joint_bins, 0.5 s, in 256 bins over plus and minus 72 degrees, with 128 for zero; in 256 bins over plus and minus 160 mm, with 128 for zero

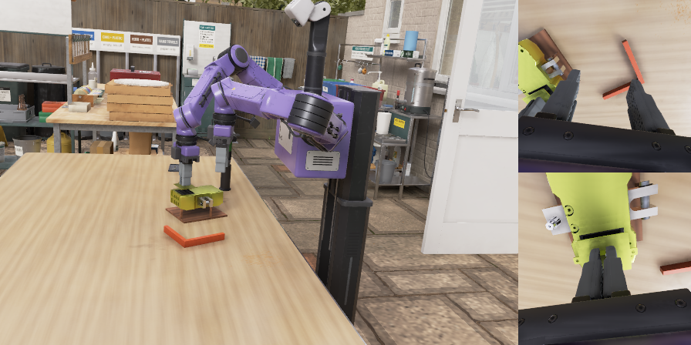R joints 130 -9 44 87 -18 -64 52, 463 53 877, 0 0 -100, -41 91 0, 7. L joints 126 65 70 133 -36 -109 88, 363 205 972, 0 1 -100, 21 98 1, 60. Torso joints 678. Base. Camera 514 1579 1320, -18 -95 -25, -98 17 7

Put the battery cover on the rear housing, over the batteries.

126 127 127 128 126 131 127 13 128 128 128 128 128 128 128 162 128 128 128 128
